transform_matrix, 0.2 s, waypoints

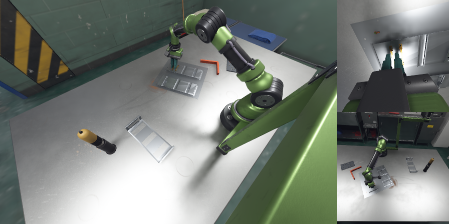R 530 -39 22, 0 0 -100, -89 -45 0, 12. Camera 31 455 531, 39 -35 -85, -66 -75 0
matrix: 0.450 -0.893 -0.004 0.530 -0.893 -0.450 -0.001 -0.039 0.000 0.004 -1.000 0.022; gripper: 0.012

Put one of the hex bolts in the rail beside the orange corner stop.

matrix: 0.450 -0.893 -0.004 0.527 -0.893 -0.450 -0.002 -0.043 0.000 0.004 -1.000 0.034; gripper: 0.020
